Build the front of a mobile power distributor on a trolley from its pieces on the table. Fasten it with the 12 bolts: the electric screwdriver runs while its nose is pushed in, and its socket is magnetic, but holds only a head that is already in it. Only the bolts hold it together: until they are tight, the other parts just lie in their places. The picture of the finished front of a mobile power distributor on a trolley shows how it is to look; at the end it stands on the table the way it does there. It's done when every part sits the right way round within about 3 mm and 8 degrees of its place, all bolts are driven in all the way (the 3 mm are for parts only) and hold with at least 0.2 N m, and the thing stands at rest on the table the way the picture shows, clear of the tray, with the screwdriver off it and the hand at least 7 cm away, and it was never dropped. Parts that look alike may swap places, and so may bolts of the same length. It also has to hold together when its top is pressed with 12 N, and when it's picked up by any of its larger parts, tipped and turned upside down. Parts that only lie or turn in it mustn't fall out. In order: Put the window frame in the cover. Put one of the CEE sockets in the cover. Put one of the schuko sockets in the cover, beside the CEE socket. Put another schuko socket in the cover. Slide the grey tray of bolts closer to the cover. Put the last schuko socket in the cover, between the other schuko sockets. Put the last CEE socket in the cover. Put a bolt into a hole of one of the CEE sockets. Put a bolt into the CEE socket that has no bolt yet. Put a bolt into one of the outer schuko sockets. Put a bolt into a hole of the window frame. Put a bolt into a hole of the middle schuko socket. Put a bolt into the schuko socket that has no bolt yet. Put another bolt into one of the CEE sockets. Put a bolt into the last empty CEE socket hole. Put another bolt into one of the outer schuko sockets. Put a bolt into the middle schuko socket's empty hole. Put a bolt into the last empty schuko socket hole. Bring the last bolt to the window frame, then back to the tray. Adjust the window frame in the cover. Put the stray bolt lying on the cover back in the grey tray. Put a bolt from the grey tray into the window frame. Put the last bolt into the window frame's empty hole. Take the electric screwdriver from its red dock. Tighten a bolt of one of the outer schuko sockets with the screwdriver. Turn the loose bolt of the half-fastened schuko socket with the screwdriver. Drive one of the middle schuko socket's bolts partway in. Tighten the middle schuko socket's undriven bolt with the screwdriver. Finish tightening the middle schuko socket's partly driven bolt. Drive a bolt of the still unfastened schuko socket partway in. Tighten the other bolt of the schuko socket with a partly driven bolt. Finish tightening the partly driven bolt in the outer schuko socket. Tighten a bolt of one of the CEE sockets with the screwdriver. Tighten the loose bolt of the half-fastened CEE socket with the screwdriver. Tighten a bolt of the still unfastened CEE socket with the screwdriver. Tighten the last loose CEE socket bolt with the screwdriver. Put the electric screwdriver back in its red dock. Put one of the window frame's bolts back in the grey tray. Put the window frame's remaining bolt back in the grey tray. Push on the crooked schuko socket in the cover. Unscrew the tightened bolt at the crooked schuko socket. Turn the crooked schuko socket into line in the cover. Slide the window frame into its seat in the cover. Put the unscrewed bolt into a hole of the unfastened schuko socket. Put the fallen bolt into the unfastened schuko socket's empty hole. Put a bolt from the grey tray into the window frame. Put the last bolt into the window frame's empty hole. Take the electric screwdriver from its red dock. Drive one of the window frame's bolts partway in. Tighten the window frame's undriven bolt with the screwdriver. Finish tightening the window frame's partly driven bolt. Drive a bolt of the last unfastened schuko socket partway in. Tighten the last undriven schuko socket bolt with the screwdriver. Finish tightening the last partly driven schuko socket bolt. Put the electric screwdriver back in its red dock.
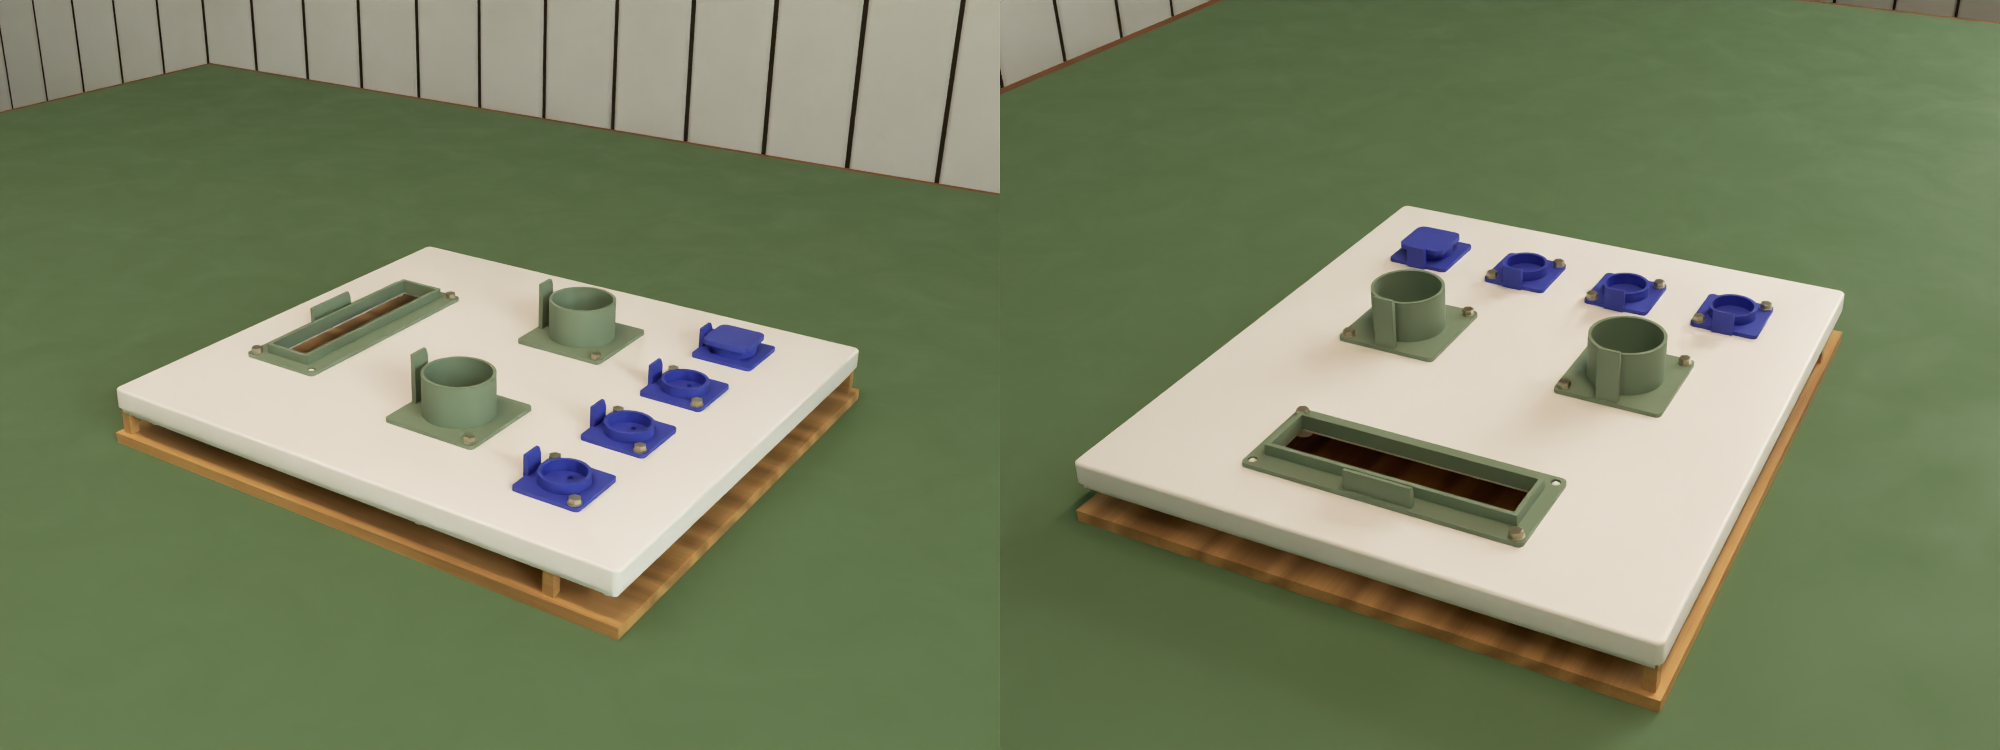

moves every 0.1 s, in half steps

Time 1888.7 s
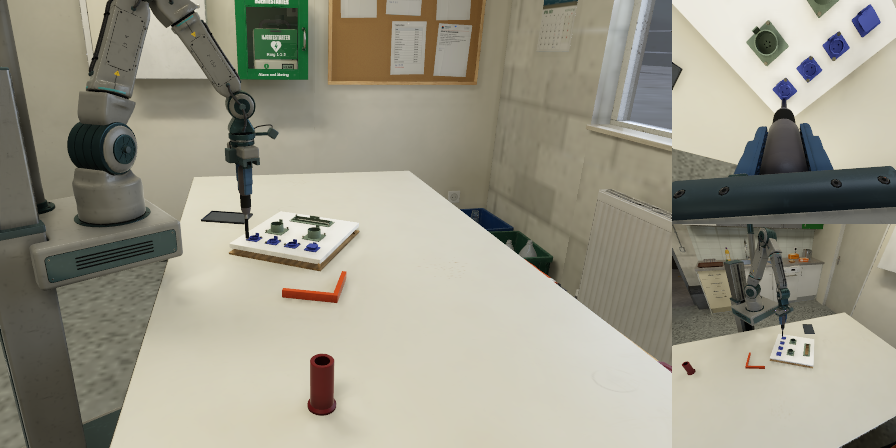C520 R442601579500600500554500416034e392472558

hold
hold
hold
hold
hold
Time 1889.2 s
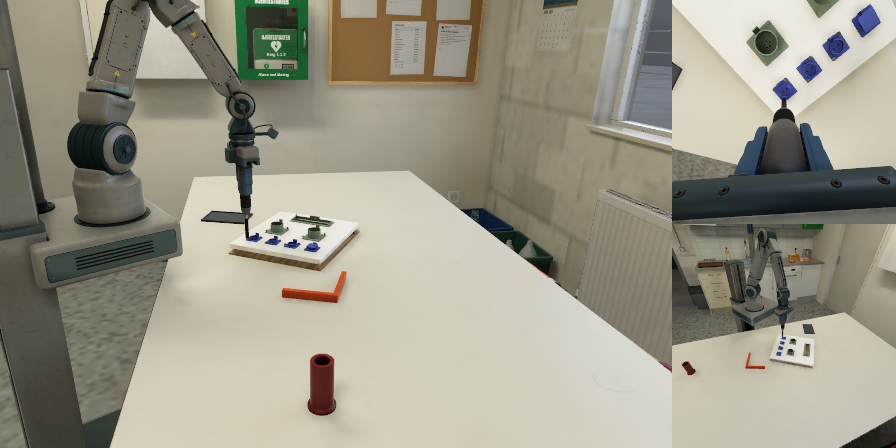C520 R442601579500600500554500416034e392472558

hold
hold
hold
hold
hold
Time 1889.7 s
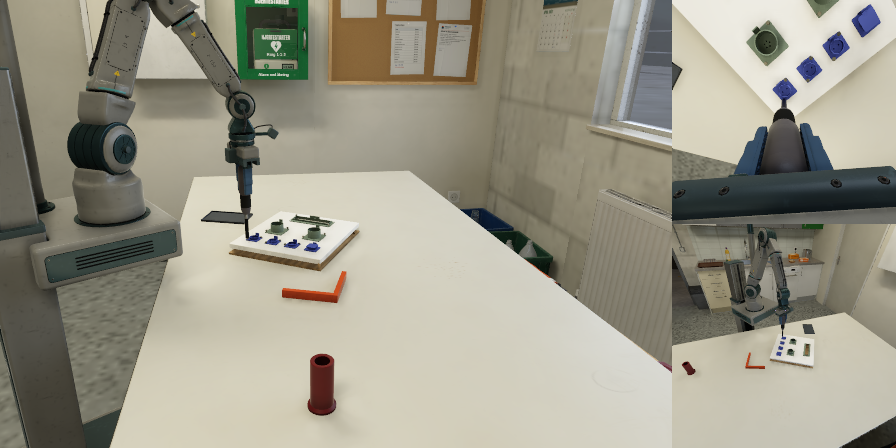C520 R442601579500600500554500416034e392472558

hold
hold
hold
hold
hold
